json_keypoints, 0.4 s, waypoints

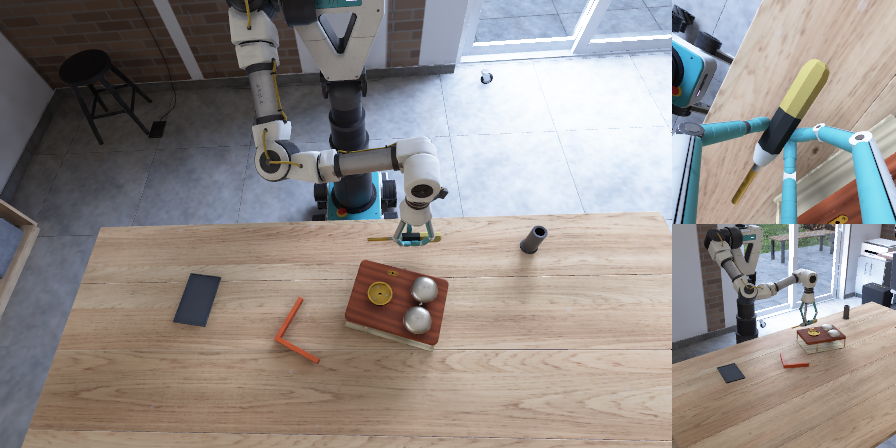R 439 177 810, 1 -1 -100, 100 3 1, 18, tips 0 -24 198, 4 11 195, -4 11 195. Base. Camera 951 65 1808, -49 -9 -86, -2 100 -9
{"arm": {"points": [438.3, 179.1, 929.8, 420.2, 177.0, 809.7, 458.6, 178.0, 810.0], "thumb": [0.0, -24.1, 198.2], "index": [3.6, 10.8, 194.7], "middle": [-3.7, 10.6, 194.8]}, "base": [0.0, 0.0, 0.000]}

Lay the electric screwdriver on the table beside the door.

{"arm": {"points": [437.6, 181.2, 925.4, 419.3, 176.7, 805.4, 457.2, 177.2, 805.6], "thumb": [0.0, 6.8, 187.1], "index": [-16.7, -9.2, 182.5], "middle": [17.2, -9.4, 181.8]}, "base": [0.0, -0.1, 0.000]}
